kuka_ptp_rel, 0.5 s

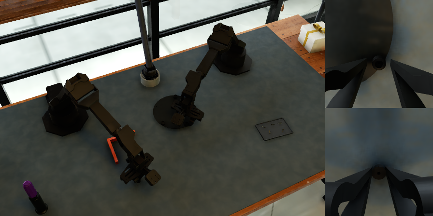R joints 22 35 78 0 66 0, 521 -286 15, 0 0 -100, -37 93 0, 20. L joints 57 41 66 0 74 0, 349 30 24, -1 1 -100, 83 55 0, 36. Camera 1222 -504 1310, -59 28 -76, 43 90 0

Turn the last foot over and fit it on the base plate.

R: PTP_REL {A1 -0.88, A2 -3.77, A3 -0.04, A4 9.43, A5 2.95, A6 -8.41}
R: GRIP(15.0)
L: PTP_REL {A1 -3.64, A2 -2.62, A3 -1.17, A4 9.30, A5 3.04, A6 -0.40}
L: GRIP(39.9)
